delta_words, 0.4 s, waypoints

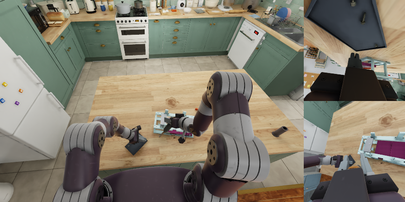R 103 663 416, -46 66 59, 89 34 31, 35. L -58 914 399, 66 75 6, -9 0 100, 2. Base. Camera 955, 0 76 65, 100 0 0

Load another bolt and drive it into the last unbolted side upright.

R left 25 down 58 away 20 tipnear 7 cw 9 tipleft 10 close 10 L right 0 tipaway 0 close 2 B500500500
